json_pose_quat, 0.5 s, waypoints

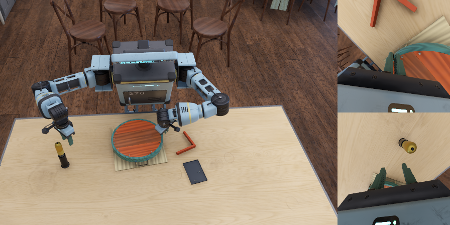R 456 -414 247, -1 0 -100, -71 -71 1, 44. L 326 110 133, -35 11 -93, 58 -75 -31, 6. Base. Camera 1505 -17 1495, -70 8 -71, 9 100 3
{"right": {"position": [0.456, -0.414, 0.247], "rotation": [0.001, 0.924, -0.383, -0.004], "gripper": 0.044}, "left": {"position": [0.326, 0.110, 0.133], "rotation": [0.113, -0.925, -0.333, 0.148], "gripper": 0.006}, "base": [0.000, 0.000, 0.000]}

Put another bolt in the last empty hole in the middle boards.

{"right": {"position": [0.455, -0.414, 0.248], "rotation": [-0.002, 0.922, -0.387, -0.005]}, "left": {"position": [0.267, 0.070, 0.123], "rotation": [0.004, -0.948, -0.237, 0.213], "gripper": 0.000}, "base": [0.000, 0.000, 0.001]}
